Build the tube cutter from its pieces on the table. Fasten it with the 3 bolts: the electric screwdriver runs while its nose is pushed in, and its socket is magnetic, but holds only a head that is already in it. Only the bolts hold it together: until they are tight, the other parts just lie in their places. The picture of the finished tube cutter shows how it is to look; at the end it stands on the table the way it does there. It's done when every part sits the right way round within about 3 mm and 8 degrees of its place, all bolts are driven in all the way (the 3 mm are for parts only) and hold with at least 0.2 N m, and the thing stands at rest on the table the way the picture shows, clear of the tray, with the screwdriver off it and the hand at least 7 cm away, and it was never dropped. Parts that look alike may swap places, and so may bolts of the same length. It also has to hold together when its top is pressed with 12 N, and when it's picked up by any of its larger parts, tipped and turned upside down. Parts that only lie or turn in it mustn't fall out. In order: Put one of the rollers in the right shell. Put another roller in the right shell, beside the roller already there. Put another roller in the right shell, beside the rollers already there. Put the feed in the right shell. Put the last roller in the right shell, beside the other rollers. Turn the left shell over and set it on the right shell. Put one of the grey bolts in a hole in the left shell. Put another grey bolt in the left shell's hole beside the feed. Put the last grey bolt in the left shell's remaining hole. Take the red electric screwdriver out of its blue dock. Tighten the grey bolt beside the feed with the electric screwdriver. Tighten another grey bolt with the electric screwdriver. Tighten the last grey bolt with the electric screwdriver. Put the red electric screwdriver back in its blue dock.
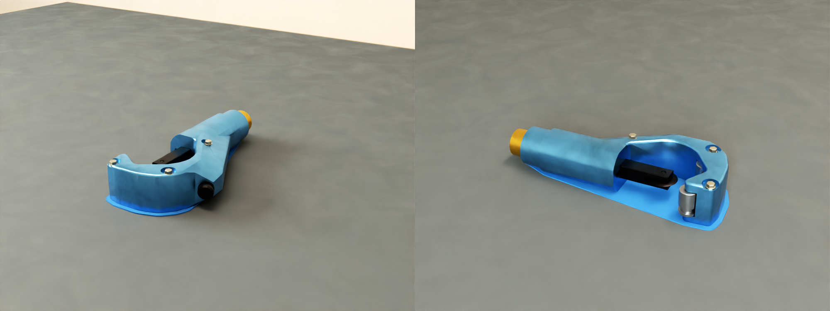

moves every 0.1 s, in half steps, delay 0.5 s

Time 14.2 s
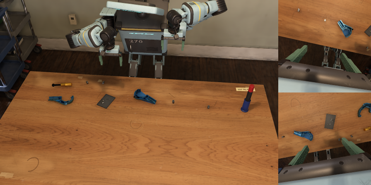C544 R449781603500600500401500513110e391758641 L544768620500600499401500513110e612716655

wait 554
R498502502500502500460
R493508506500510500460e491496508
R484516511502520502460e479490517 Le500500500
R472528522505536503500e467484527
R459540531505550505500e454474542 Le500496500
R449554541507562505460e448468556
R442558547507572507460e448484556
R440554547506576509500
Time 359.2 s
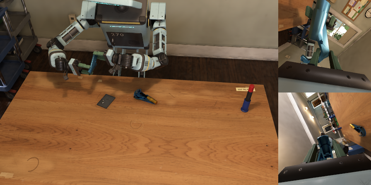C544 R417786597593496464511598519050e340802688 L423771616407505537484405473030e525805640

R445504558528524566500 L533532489502498479500
R448504557528526568500 L546544486504498471500e547480492
R448500557528526568500 L556554484507496462500
R447498558528526568500e505452485 L565562481509494455500
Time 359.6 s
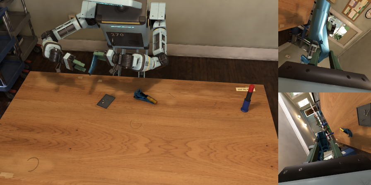C544 R403787607584529455484594531040e327785701 L425772615407507537482406472030e526805640

R445500558528526566500 L571566479510490449500
R450500555524522556500 L573570479507486443500
R459502549520516547500 L572572481506484442500
R471500537515510532500 L570566482505482444500
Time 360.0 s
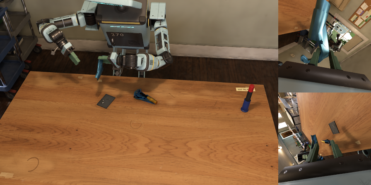C544 R392787620549573453451568555040e323770706 L434782613410526535463413468030e536801639

R482498522510506518500 L570564482503478444500
R492500510506502509500 L571564479501476443500
L573566479499474443500
L573566479497472445500
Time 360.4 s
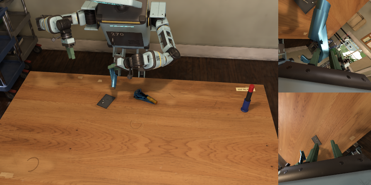C544 R382787631509592461441537572040e325764703 L448795609422554530438433459030e544795639

L573566479496472450500
L573566479492472453500e514486499
Re500496502 L572566481491472455500
L564562483490476461500
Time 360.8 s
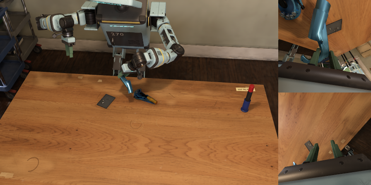C544 R378787635496594466440525576040e326762701 L464810604447583520424465446030e551788638

L554556485490480469500
L541552492493486477500
L525540495495492487500
L512526498497496495500
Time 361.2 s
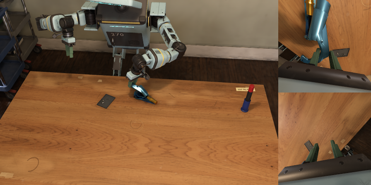C544 R378787635496594467440524576040e326762701 L482827599482598506431492428030e555784638

L504514499
L498506500
hold
L498500500
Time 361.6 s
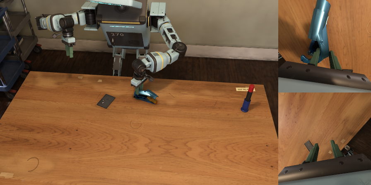C544 R378787635496594467440525576040e326761701 L491838597499600499439499421030e556786639

L500500500
hold
hold
hold
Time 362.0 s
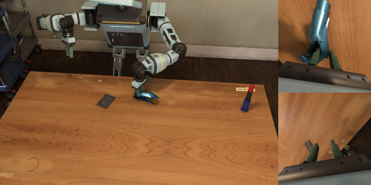C544 R378787635496594467440525576040e326761701 L492840597500600499439499421030e556787640

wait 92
L496500501
L494500501
L493502504
L491502504500500498500
L491502504
L491502504
L491504504
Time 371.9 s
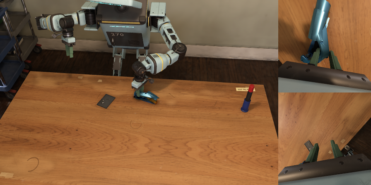C544 R378787635496594467440525576040e326761701 L491840597500600499439499421030e556787639

L491504504
L493504504
L495506503
L496508501502498500500
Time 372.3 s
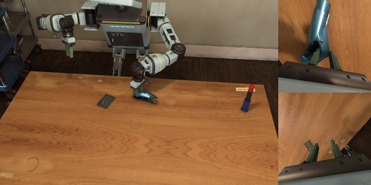C544 R378787635496594467440525576040e326761701 L489841597500600499439499421030e554788639

L498508500
L498508500
L498508500
L500506500
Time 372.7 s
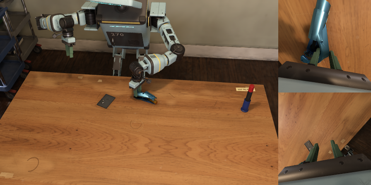C544 R378787635496594467440525576040e326761701 L488842598500600499439499421030e553788639

hold
L500500500
L500500500
L502502500
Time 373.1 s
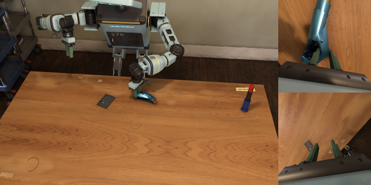C544 R378787635496594467440525576040e326761701 L487844598501600499440500420030e552790639

hold
hold
L500500500
L500502500
L500504500
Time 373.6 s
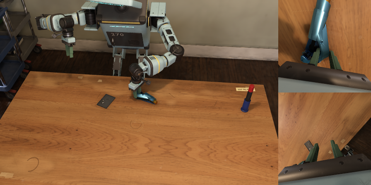C544 R378787635496594467440525576040e326761701 L487845598501600499440500420030e552790639

hold
hold
L498500500
hold
hold
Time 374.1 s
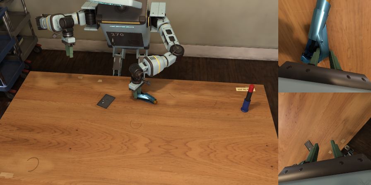C544 R378787635496594467440525576040e326761701 L487846598500600499440500420030e552790639

L500500500
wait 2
L502502502
hold
L500502500
hold
L498502500
hold
L500504500
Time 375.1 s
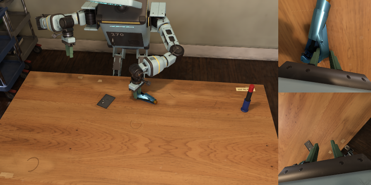C544 R378787635496594467440525576040e326761701 L487846598500600499440500420030e553791639

L500506500
hold
hold
R500500500
